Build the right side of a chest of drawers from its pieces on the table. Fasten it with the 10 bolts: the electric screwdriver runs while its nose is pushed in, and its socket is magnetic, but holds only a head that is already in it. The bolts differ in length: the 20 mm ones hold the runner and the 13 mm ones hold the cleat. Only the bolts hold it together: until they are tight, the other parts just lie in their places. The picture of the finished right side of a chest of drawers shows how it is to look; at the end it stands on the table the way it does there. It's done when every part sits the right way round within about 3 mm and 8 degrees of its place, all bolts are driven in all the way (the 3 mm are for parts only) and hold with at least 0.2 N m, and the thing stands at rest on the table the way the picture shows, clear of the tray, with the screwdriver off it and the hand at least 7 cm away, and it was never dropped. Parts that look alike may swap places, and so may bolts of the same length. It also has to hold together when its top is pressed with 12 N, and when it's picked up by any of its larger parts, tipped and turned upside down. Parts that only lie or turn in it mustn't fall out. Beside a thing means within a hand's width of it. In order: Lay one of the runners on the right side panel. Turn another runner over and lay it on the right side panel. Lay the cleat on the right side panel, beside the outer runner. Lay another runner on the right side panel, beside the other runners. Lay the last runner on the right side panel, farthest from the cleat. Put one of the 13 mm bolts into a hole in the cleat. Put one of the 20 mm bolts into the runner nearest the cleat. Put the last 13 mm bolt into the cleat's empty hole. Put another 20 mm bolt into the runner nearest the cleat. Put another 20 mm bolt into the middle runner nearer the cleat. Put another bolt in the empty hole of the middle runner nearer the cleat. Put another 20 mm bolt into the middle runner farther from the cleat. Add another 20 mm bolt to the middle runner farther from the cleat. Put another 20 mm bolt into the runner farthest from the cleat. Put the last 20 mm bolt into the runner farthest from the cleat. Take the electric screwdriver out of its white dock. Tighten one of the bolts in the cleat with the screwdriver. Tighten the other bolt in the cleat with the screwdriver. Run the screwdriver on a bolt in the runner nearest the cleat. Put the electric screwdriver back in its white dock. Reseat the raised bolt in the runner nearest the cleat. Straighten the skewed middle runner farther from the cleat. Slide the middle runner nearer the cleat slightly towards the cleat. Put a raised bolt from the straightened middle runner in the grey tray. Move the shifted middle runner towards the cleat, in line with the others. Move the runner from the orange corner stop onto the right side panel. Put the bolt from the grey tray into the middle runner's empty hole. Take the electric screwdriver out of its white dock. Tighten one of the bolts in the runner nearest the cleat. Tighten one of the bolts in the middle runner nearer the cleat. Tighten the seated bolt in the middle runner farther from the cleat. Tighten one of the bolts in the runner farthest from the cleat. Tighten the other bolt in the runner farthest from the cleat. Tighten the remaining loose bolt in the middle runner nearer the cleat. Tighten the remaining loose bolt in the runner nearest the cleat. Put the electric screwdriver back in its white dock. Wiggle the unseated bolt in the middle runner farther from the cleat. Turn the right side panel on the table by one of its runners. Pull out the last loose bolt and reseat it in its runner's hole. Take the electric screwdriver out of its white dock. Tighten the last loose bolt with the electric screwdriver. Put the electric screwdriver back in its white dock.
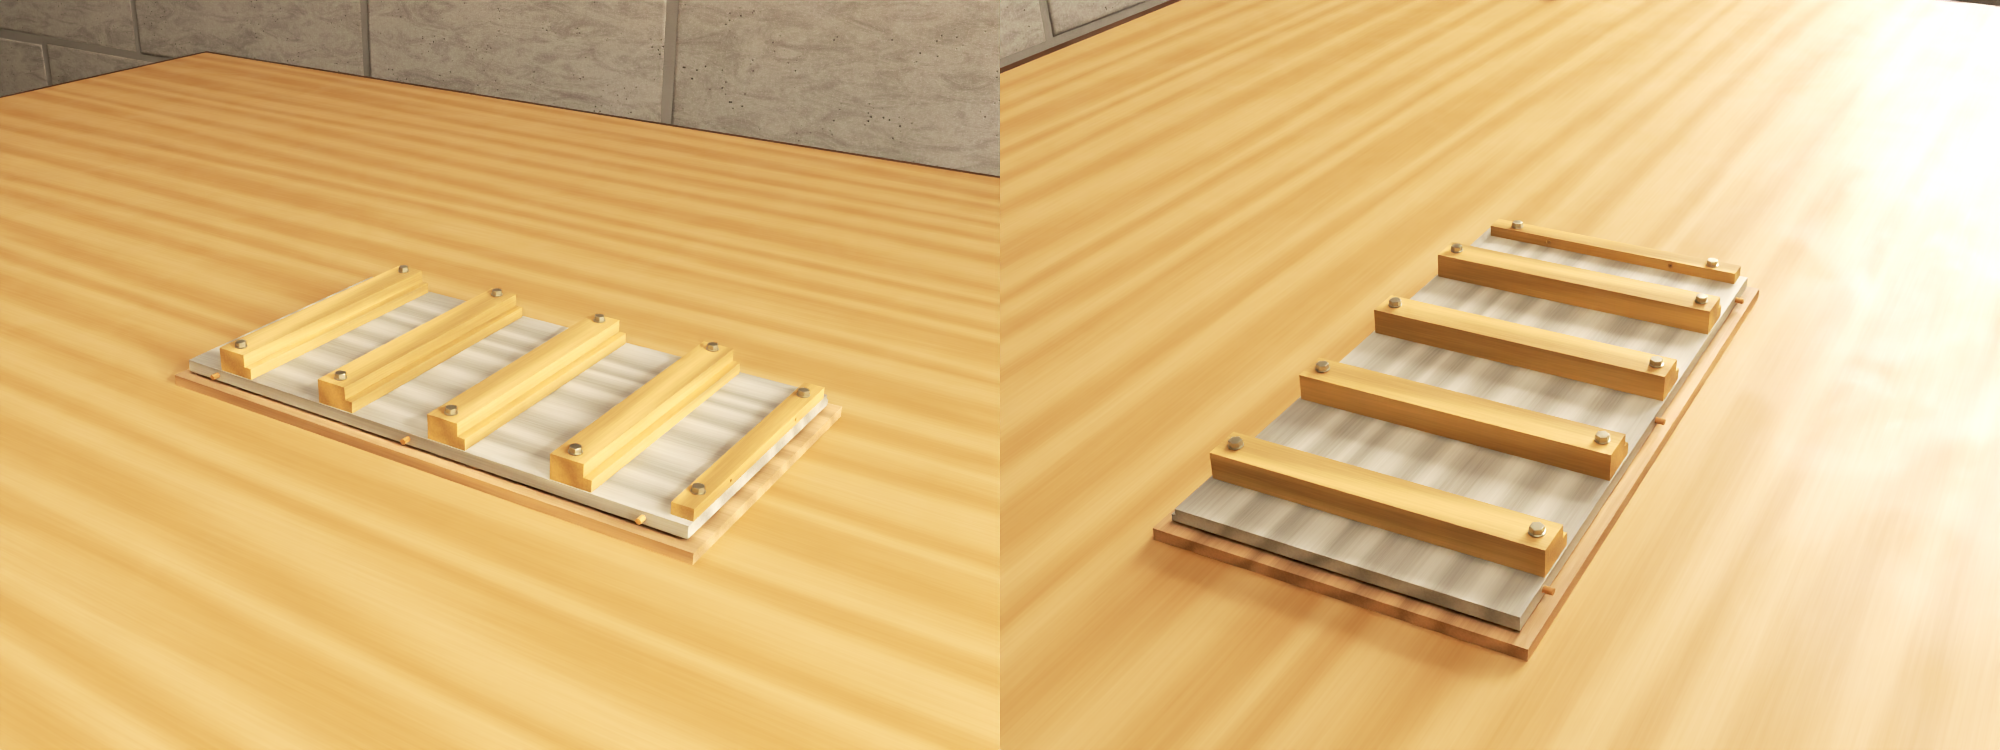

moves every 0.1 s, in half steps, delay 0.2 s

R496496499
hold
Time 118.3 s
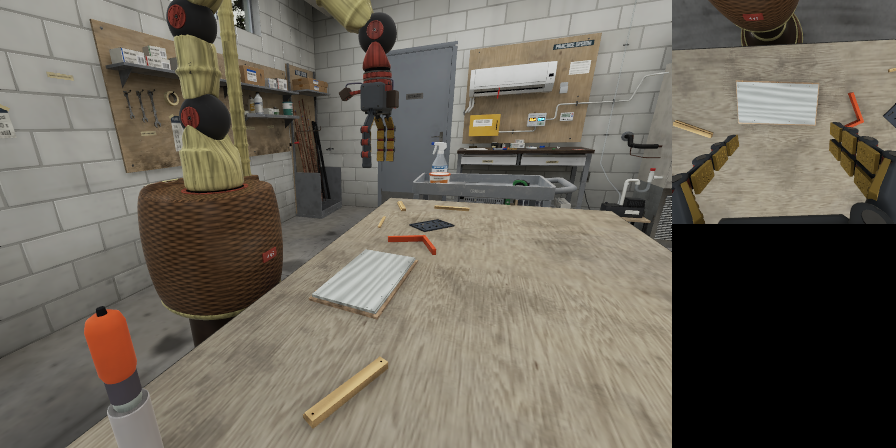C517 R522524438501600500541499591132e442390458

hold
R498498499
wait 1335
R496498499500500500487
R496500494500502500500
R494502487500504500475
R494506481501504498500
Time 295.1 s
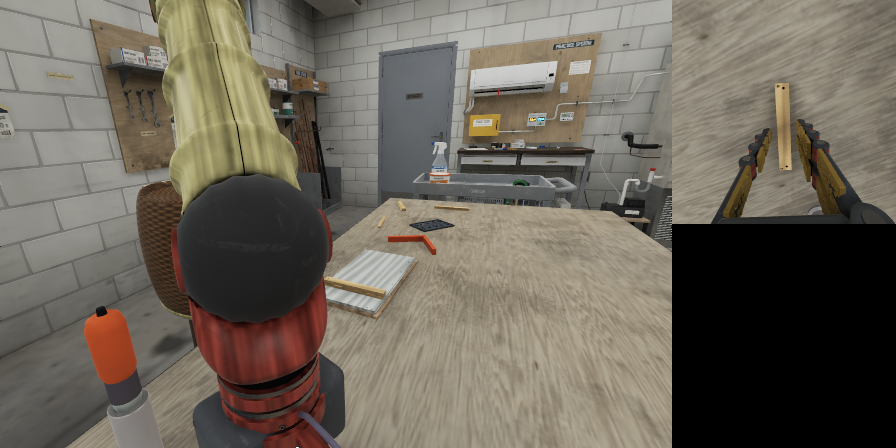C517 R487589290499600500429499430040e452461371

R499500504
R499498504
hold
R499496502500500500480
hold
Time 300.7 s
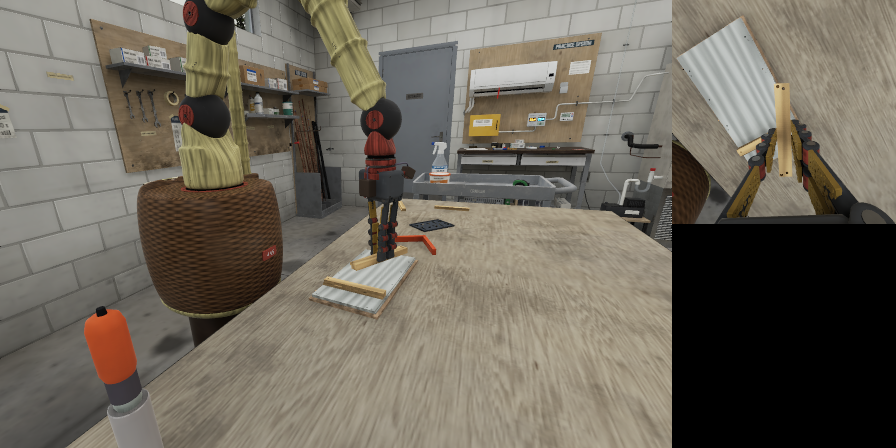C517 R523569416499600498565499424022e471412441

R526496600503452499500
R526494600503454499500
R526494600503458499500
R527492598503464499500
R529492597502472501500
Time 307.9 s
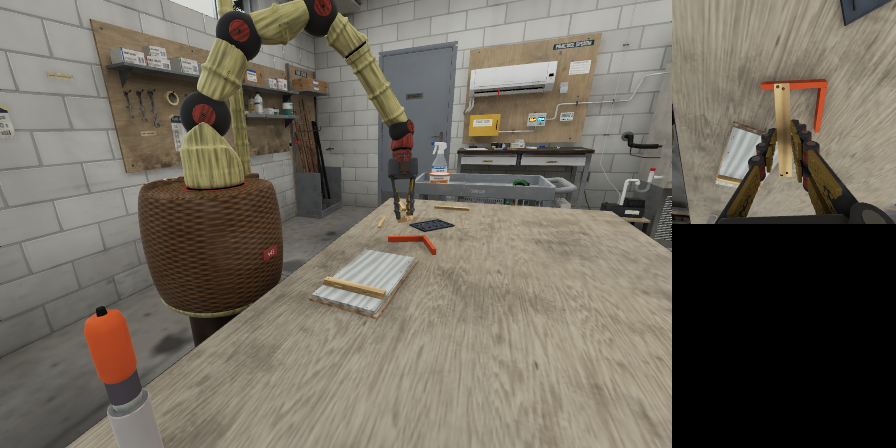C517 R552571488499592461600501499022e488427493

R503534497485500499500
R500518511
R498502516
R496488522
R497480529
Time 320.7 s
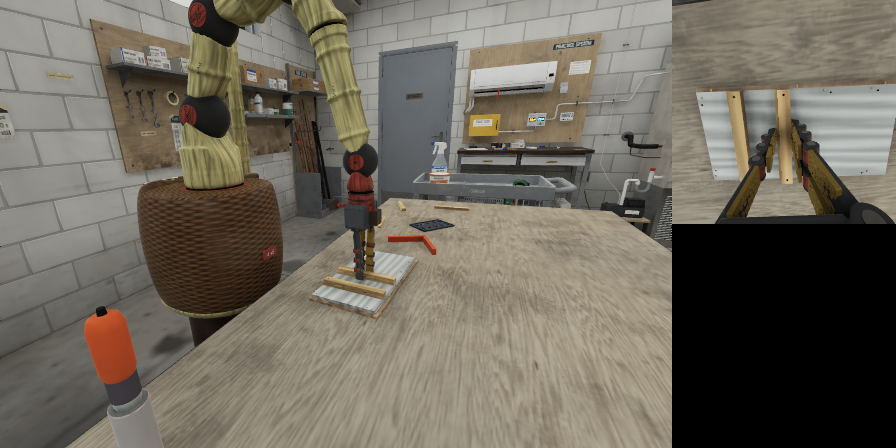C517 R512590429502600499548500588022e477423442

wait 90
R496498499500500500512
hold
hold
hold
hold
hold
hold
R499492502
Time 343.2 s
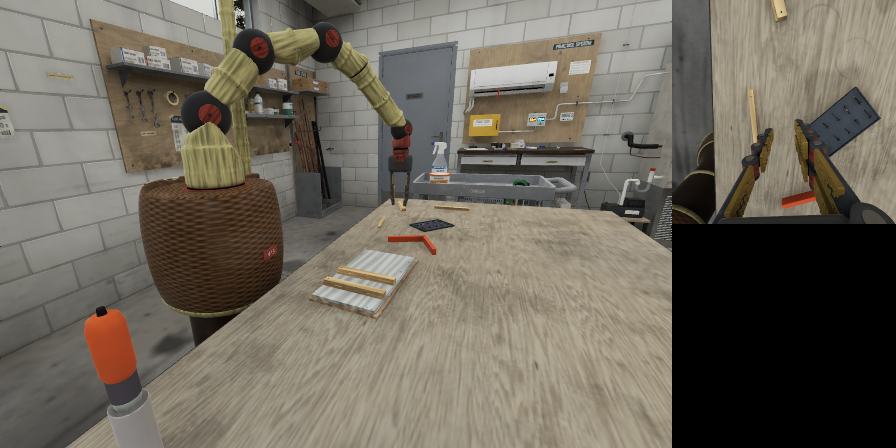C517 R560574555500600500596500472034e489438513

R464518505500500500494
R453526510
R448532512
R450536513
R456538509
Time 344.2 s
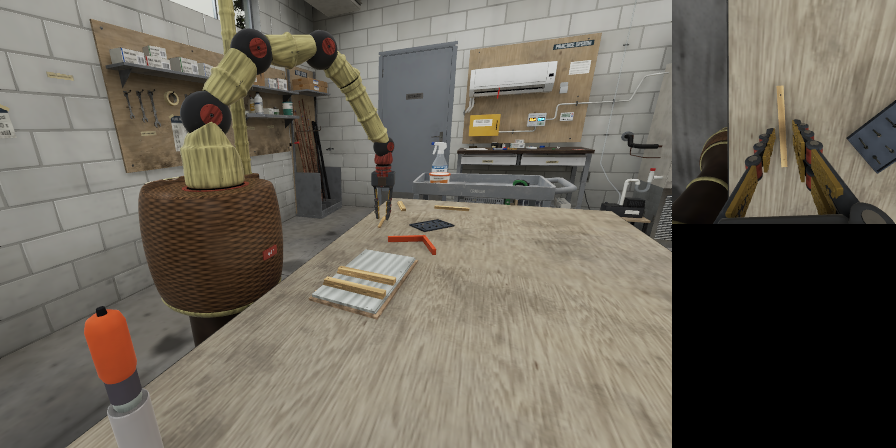C517 R544590559500600499596500472028e486441519

R497504501
R496500499
hold
hold
R498496499501500498480
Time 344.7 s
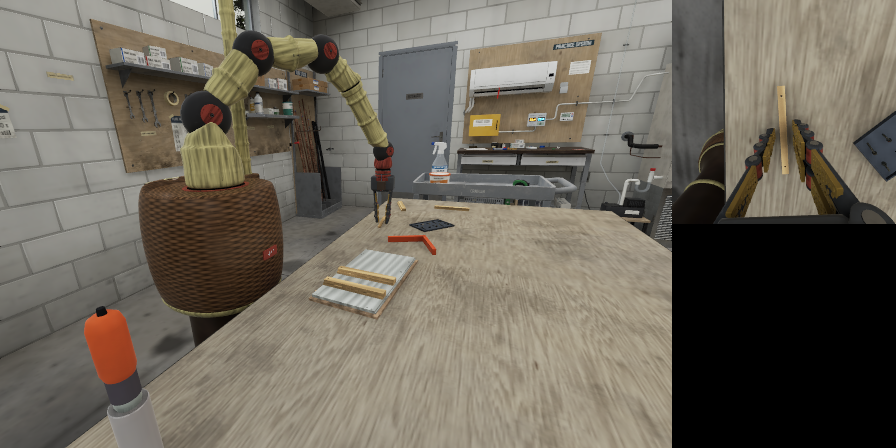C517 R544594559500600499596500472028e487444520

hold
hold
hold
R498496499
hold
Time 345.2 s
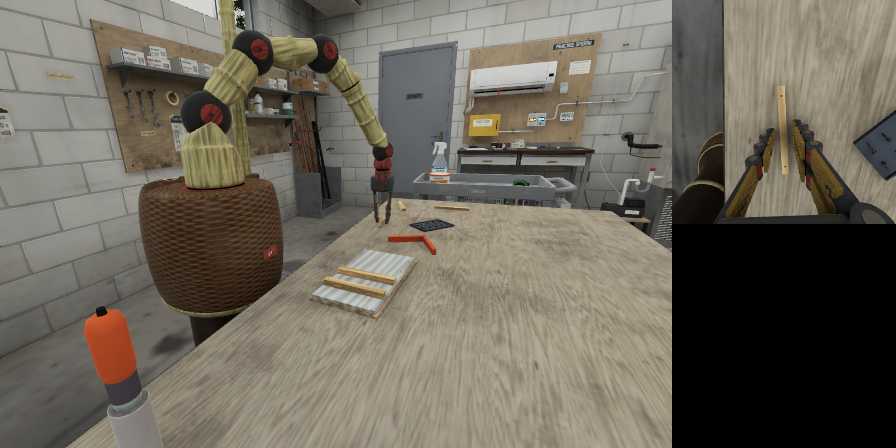C517 R544594559501600500596499472026e487444520

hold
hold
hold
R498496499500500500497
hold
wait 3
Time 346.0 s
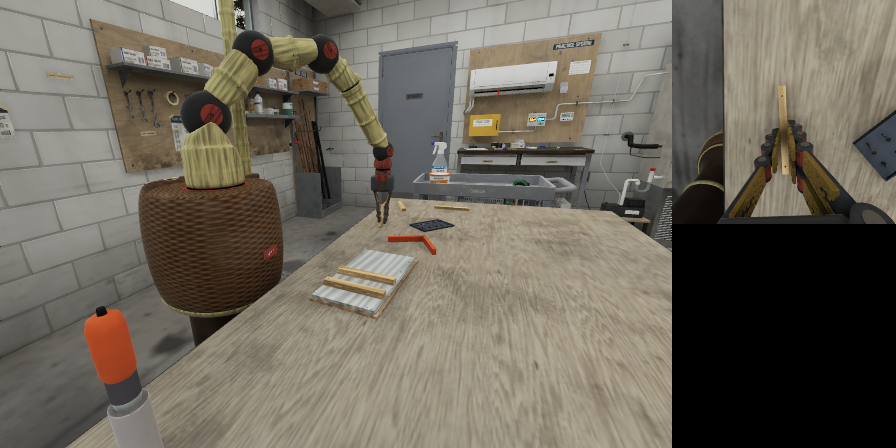C517 R544594559500600500596499472010e487444520

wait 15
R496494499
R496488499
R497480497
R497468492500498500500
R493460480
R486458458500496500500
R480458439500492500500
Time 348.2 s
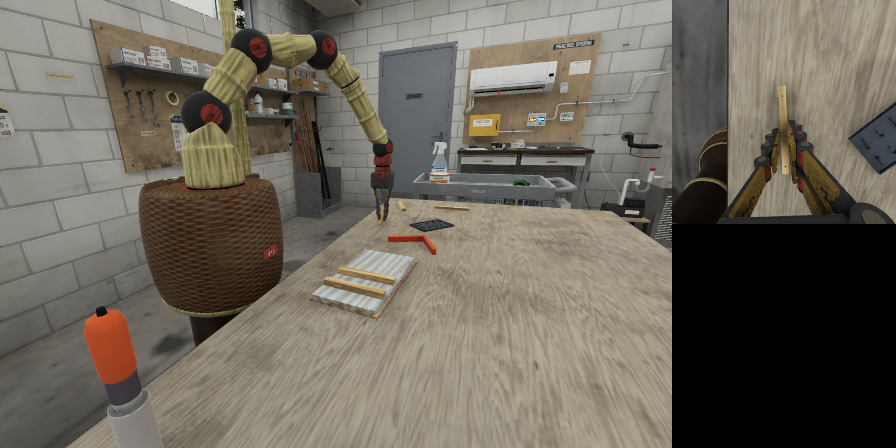C517 R543589558501600500596499473011e486441519

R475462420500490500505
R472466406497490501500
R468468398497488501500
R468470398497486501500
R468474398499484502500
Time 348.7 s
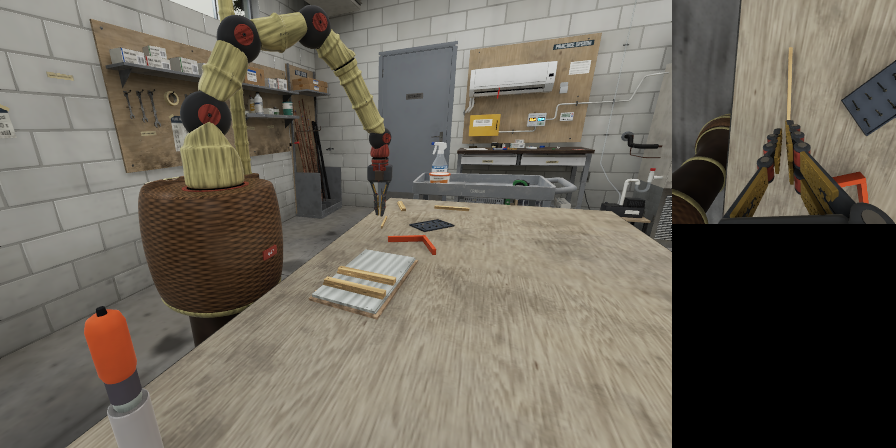C517 R538580539501600500598499481005e481428508

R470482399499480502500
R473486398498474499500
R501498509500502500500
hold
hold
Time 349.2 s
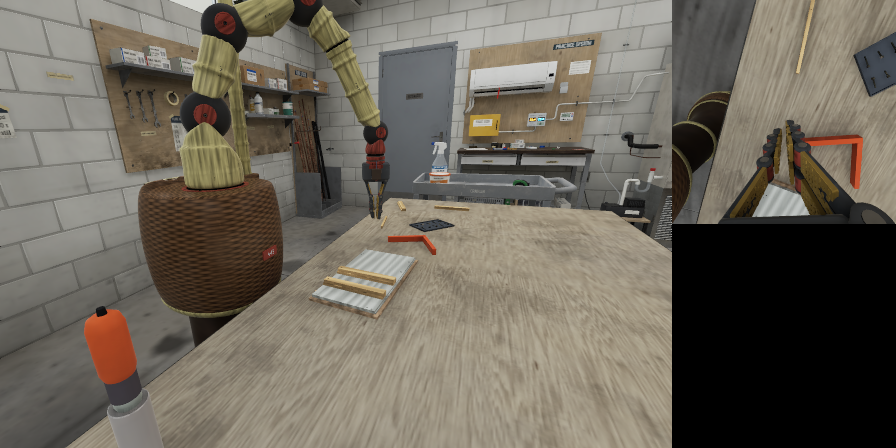C517 R531575513501600501600499497006e477418492

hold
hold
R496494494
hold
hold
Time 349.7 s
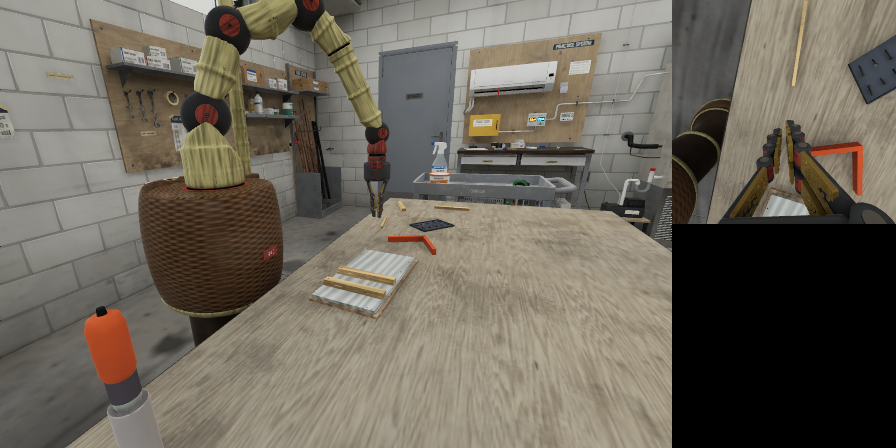C517 R533576521501600500600499491006e478420496

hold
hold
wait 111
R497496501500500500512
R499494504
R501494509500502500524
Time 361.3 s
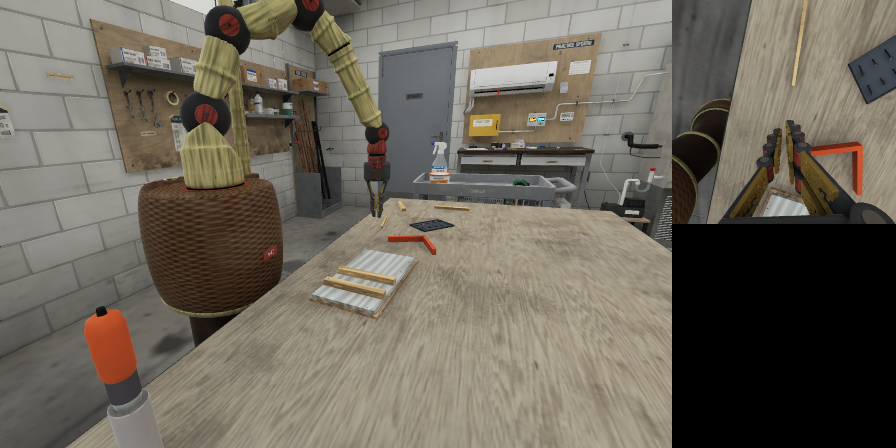C517 R533576521501600500600499491006e478420496

R504490517
R507488526500504500522
R509488538501506498500
R512488547501508498500
R518488558500508500500
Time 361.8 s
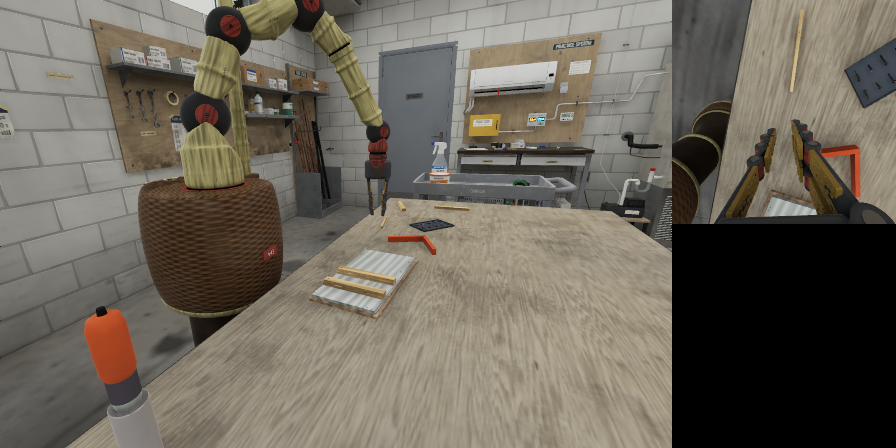C517 R534575525500600500599500489030e478420498

R525492569500510500500
R527502581500512500500
R528508583501512498500
R522514577501512498500
R517514562501510498500
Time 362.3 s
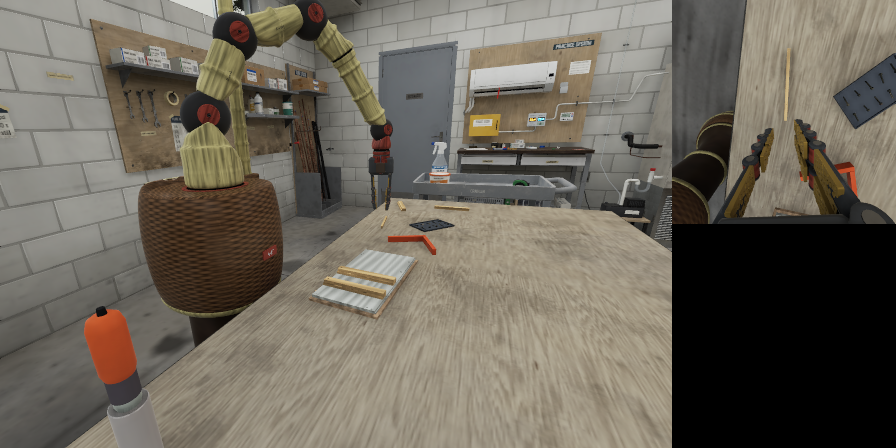C517 R540574542501600500598499480033e480425507

R510512540501506498500
R506506524503504499500
hold
hold
hold
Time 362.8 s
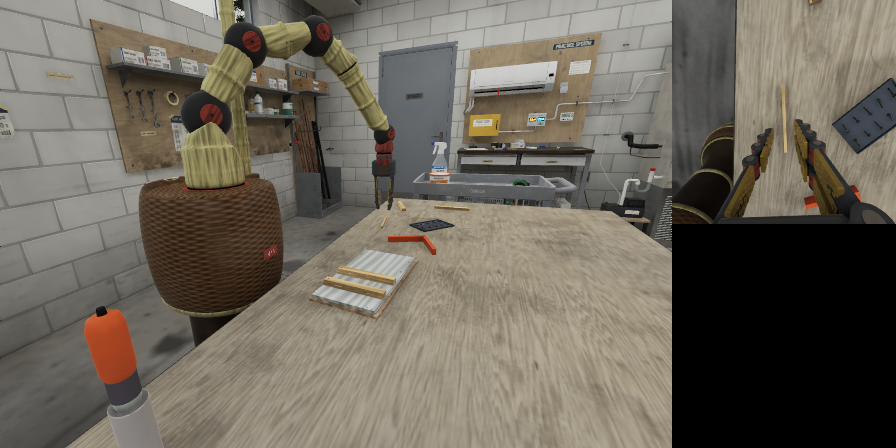C517 R545578556501600499596499473033e483433515

R498496499500500500500
hold
hold
hold
R496496499
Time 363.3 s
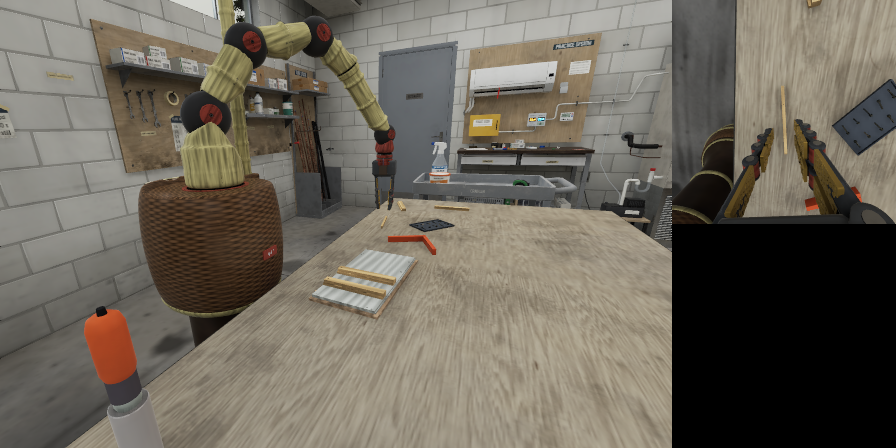C517 R545578557501600500596499472033e483433515

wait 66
R498504499500500500493
R496516500
R496532500500500500490
R493546502
R493550502
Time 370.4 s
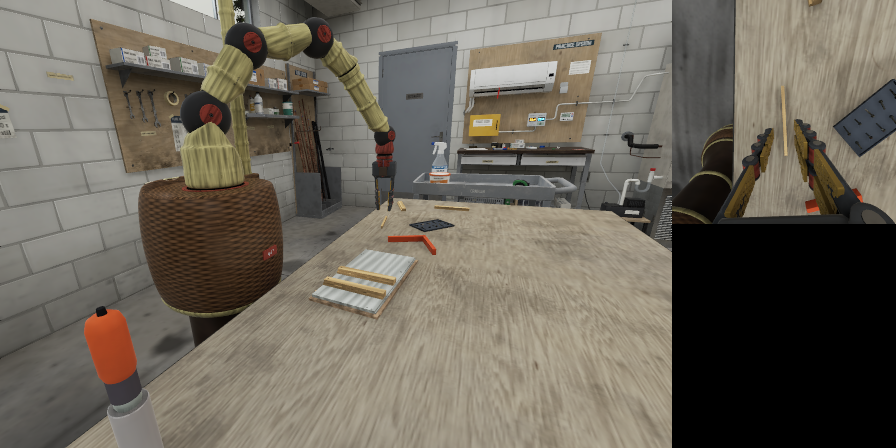C517 R545580557501600500596499472033e483434516

R496540500
R496524499
R494512498
R492502499
R489496500
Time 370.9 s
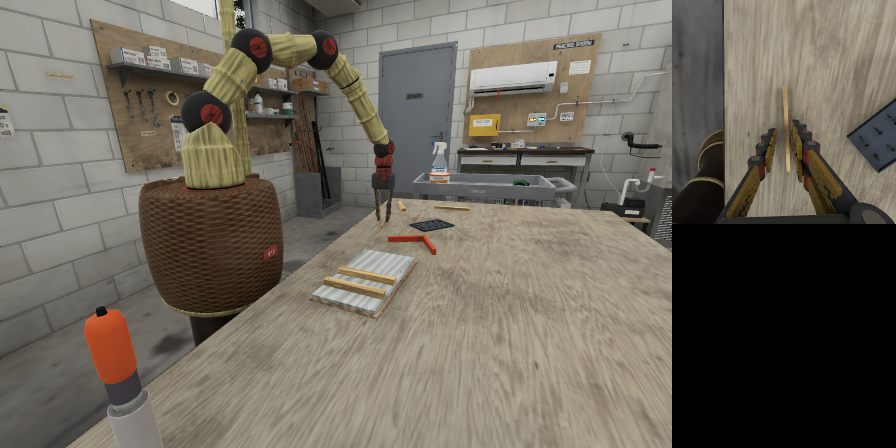C517 R544591557501600499596499473023e486442518

R489492502
R489492502
R491492501
R493494502
R493494502
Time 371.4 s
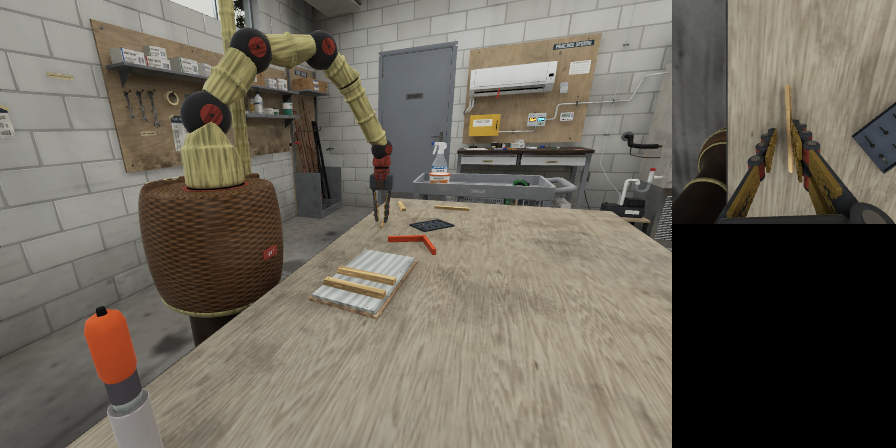C517 R542592557501600500596499472023e486441519

hold
hold
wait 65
R501496498
R503496497
R505498498
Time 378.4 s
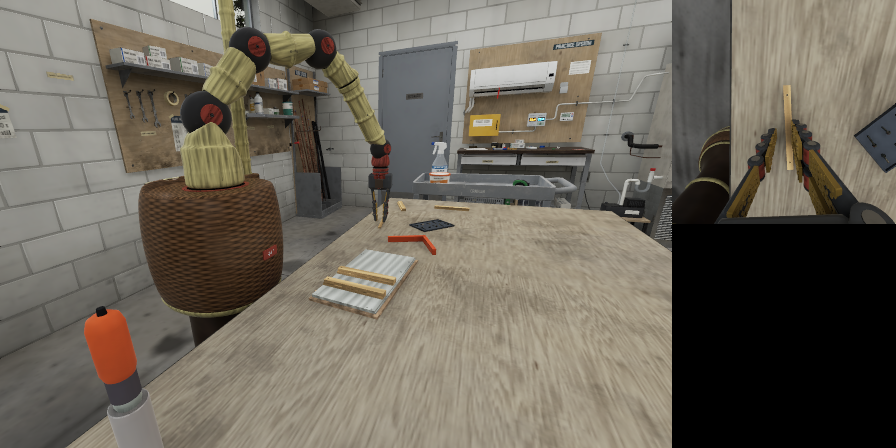C517 R541591558501600500596499472023e485441519

R505502498
R503506497
R501506496
R499504497
R498502499
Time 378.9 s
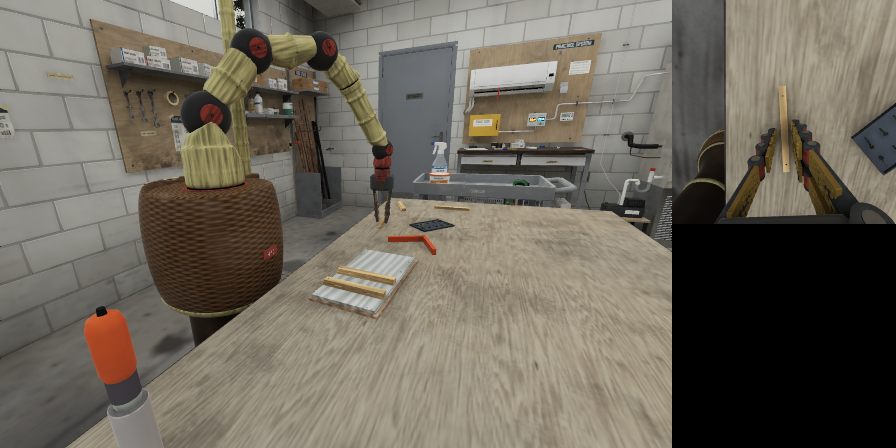C517 R543593557501600500596499473023e486442519

hold
R498498499
R498498499501500498485
hold
R496496499
hold
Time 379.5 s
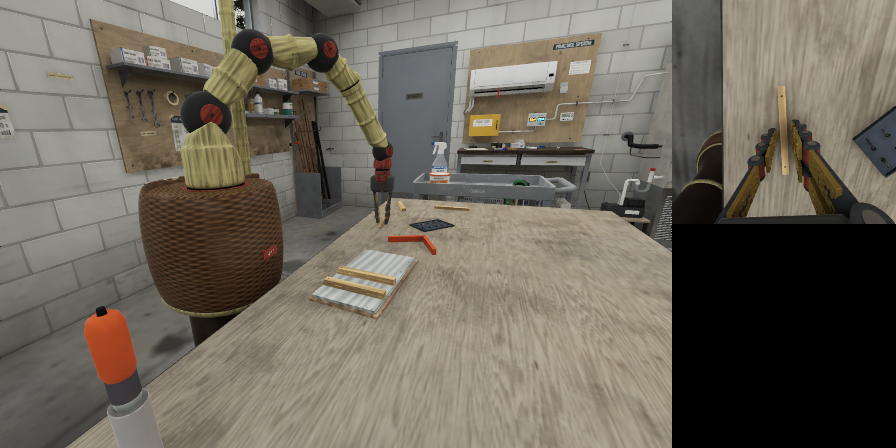C517 R543594557501600500596499472023e487443519

hold
hold
hold
hold
R498496499500500500497
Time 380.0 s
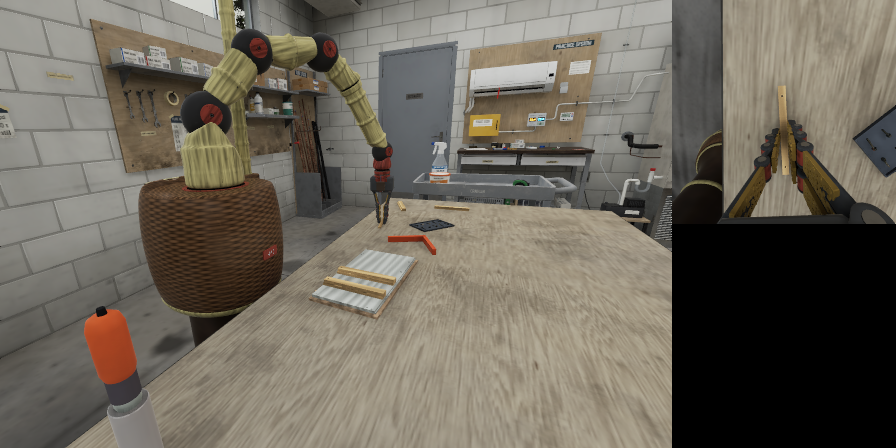C517 R543594557501600500596499472011e487443519

hold
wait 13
R498492499
R496486499
R496476494500498500500
R492466486
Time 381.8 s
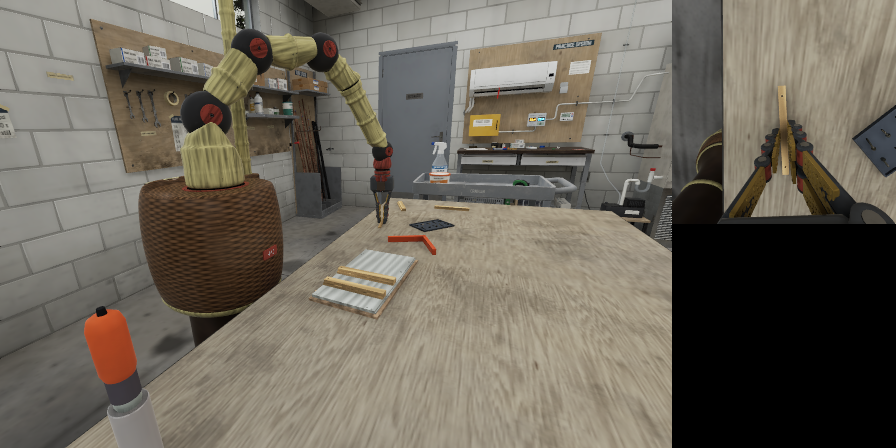C517 R543593557501600500596499472011e487443519

R489458472500496500500
R486456454500494500500
R481460433500492500500
R476464416500490500500
R472466404499490502500
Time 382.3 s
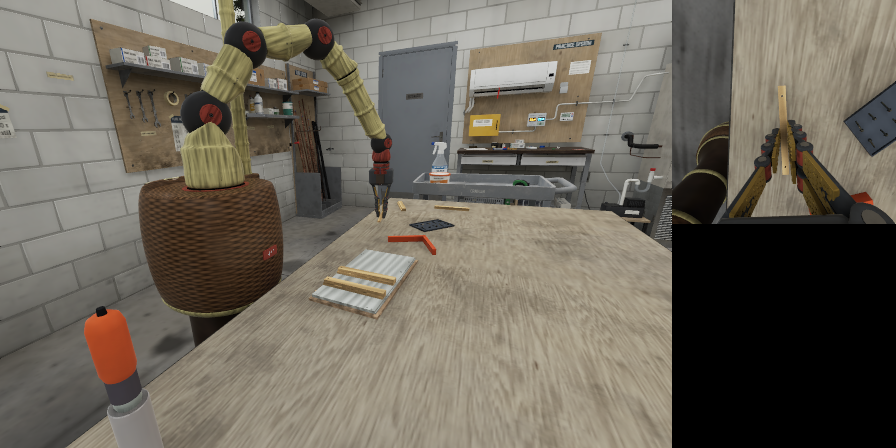C517 R541584550501600500597499476011e484435514

R471466401497488501500
R469468401497486501500
R467472402498482499500
R469478402498478499500
R468486398497472501500
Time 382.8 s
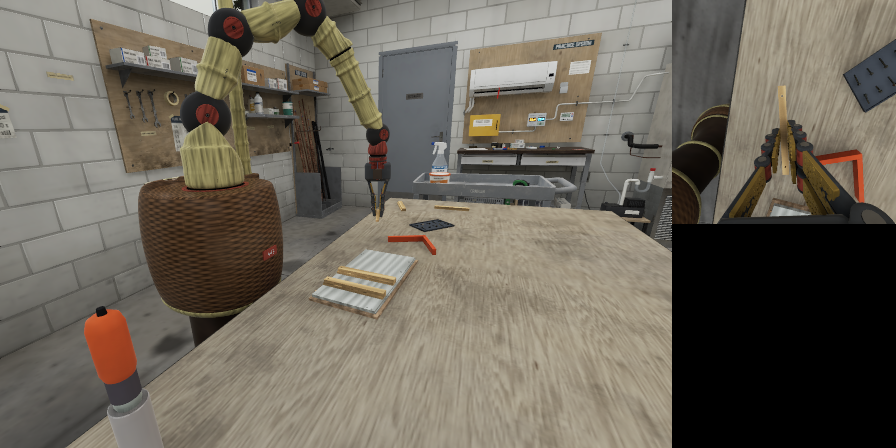C517 R534576525502600500599498487011e479422500

R469492396499468502500
R469496396499464502500
R468498398497462501500
R471498401498462499500
R469498402498462499500
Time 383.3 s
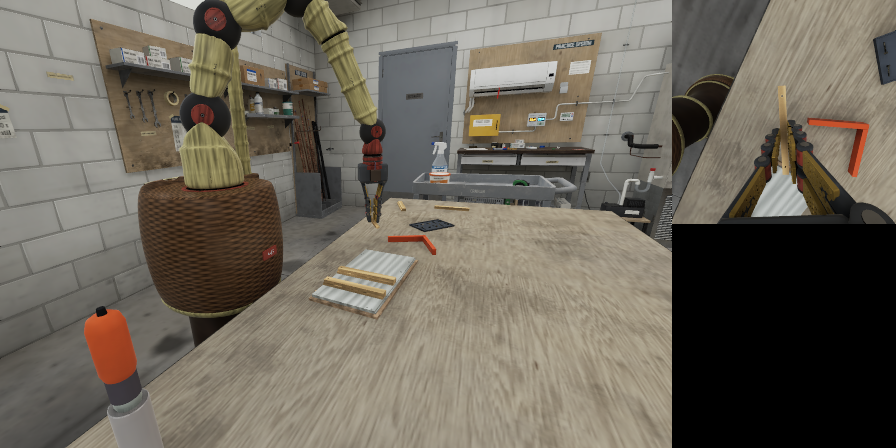C517 R526574497501600501599499516011e474415484

R468496400497462501500
R470494399497460501500
R472494395498460499500
R472494395498462499500
R467496395497462501500
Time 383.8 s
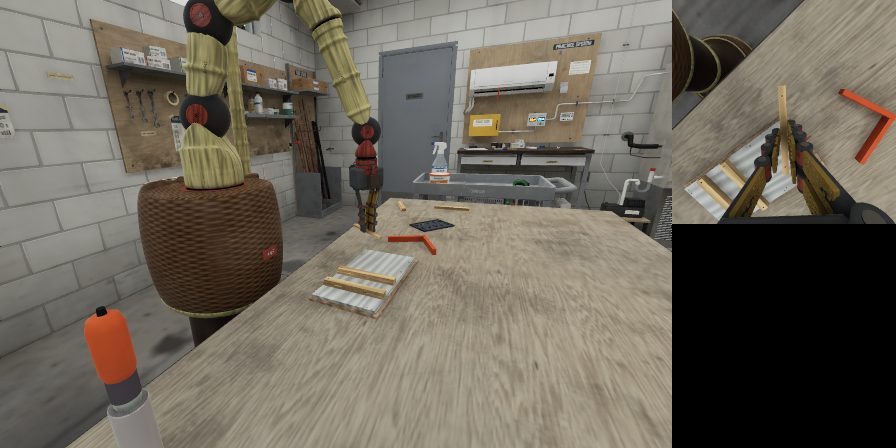C517 R519574471501600501587498549011e471412470

R467498395497462501500
R467500395498466499500
R467502395498470499500
R469504396496476500500
R471506397496480500500
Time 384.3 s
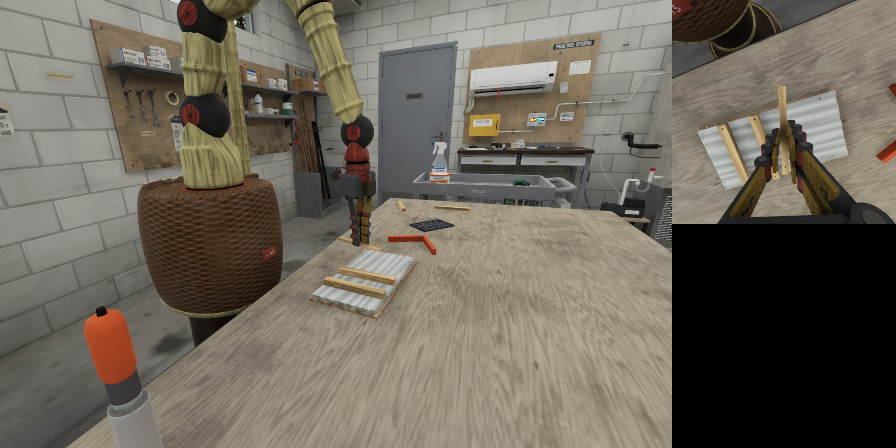C517 R510574443502600502566497575011e467410454

R473508398497484501500
R473510396497488501500
R473510396497488501500
R474516406497490501500
R477522425498492499500
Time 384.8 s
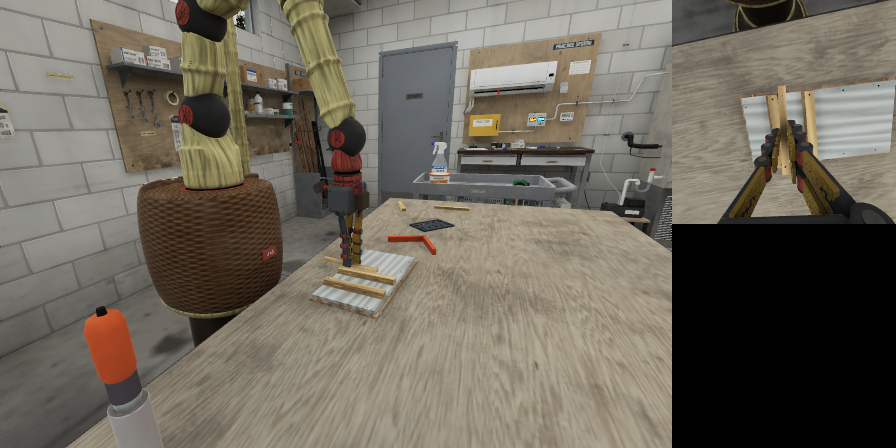C517 R502577413501600502552498585011e463414434

R484528447498494499500
R491528469496496500500
R494524487
R497516497
R498508499
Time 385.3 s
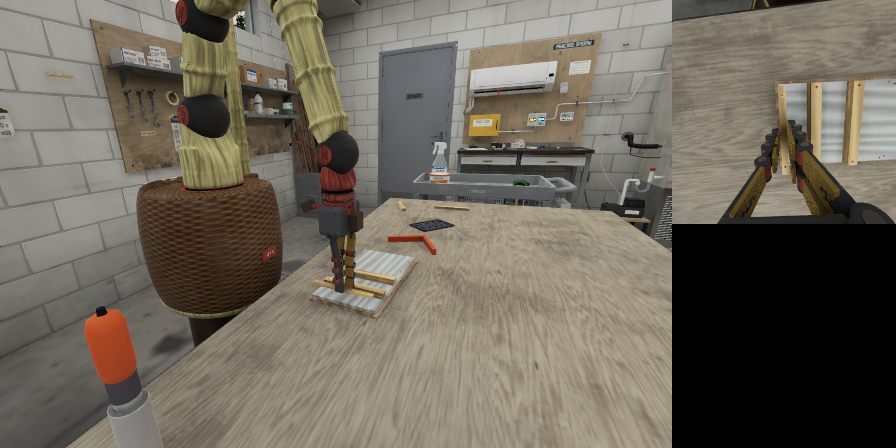C517 R499584400501600501548498588011e464419426

R498502499500500500500
hold
hold
hold
hold
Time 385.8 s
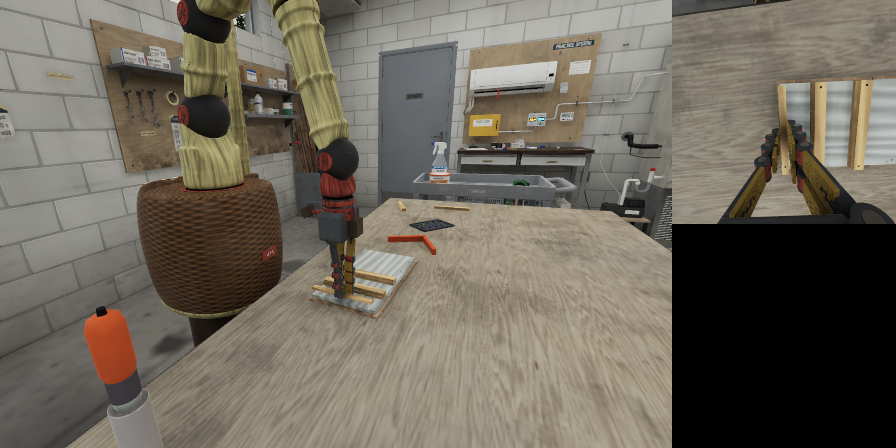C517 R498586400501600501548499588011e465421424

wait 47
R499498502
R499504502
R499510504501500503500
R499514504
R499514502501500503500
R500510500
R500504500
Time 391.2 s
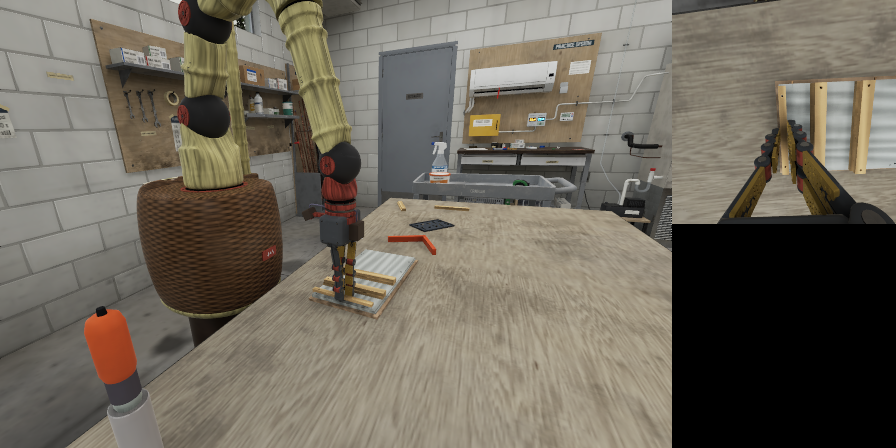C517 R499589400499600501548499588011e467423424

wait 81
R497500501500500500513
hold
hold
hold
hold
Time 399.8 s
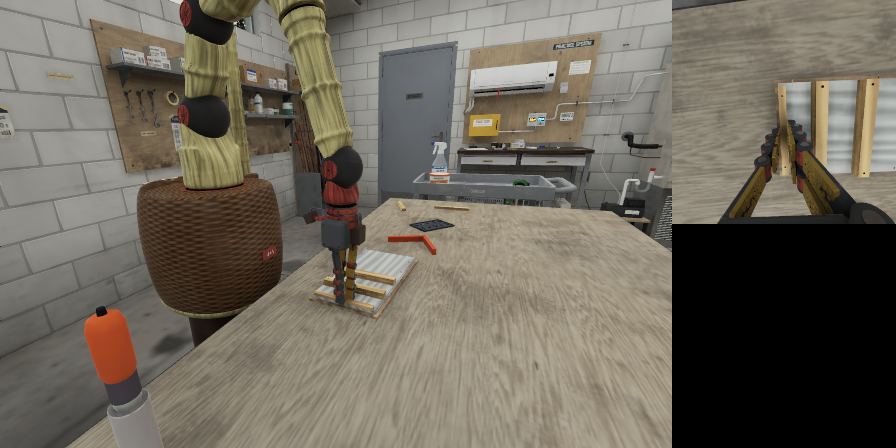C517 R499590400499600502548499588010e468424423

hold
hold
hold
R497496501
R498490499
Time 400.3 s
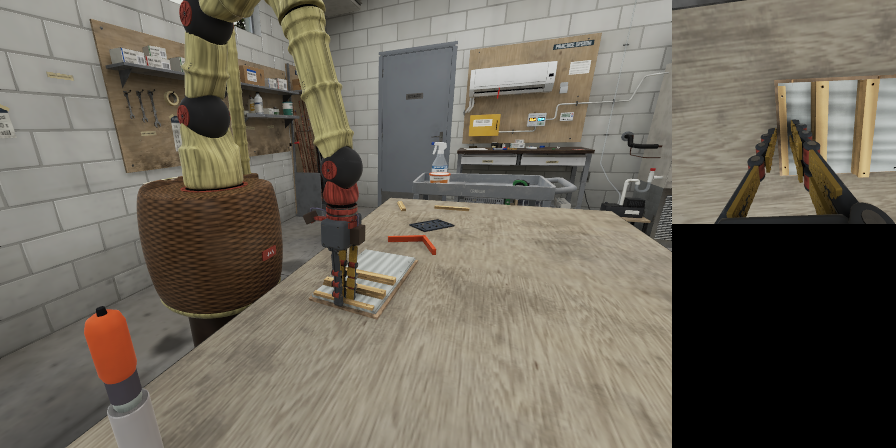C517 R499590400499600502548499588023e468424423

R498478499
R498464499
R497452501
R497444501
R497442501
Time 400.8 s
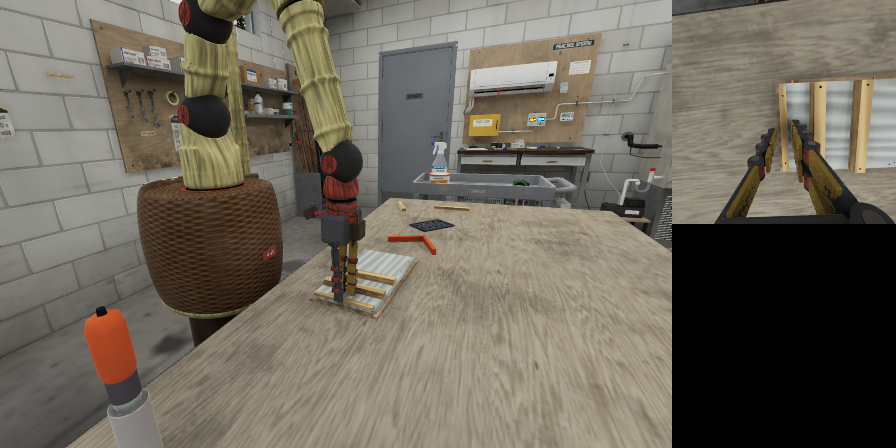C517 R499586400499600502548499588024e466421424

R500444500
R500454500
R499468502
R499482502
hold
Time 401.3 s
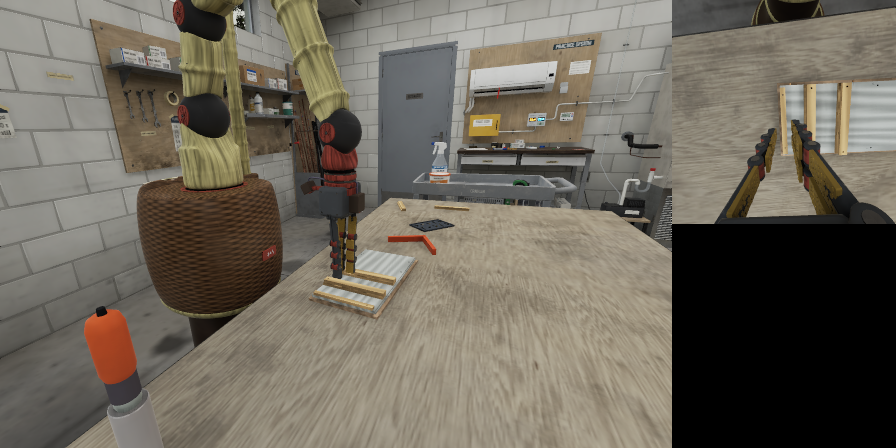C517 R499573400499600501548499588024e459412430

hold
hold
hold
hold
hold
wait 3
